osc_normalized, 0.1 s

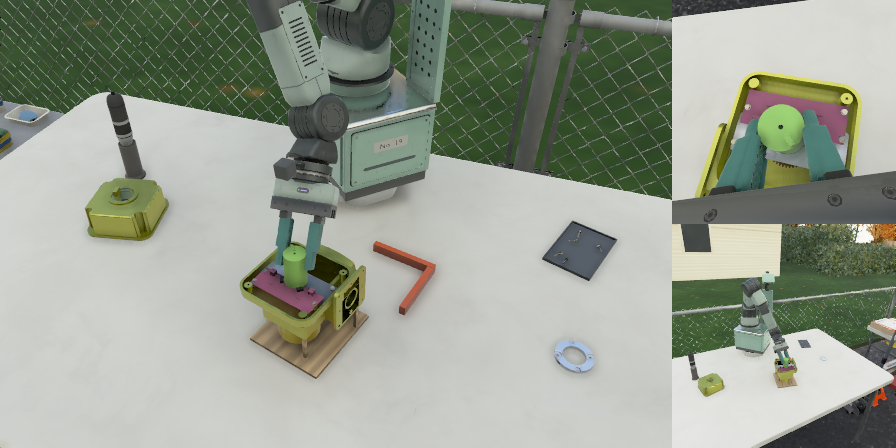R 294 363 175, 41 51 -75, 78 -62 0, 35. Camera 514 995 810, -32 -69 -65, -91 42 0

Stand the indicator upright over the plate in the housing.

[0.000, 0.000, 0.000, 0.000, 0.000, 0.000, 0.98]
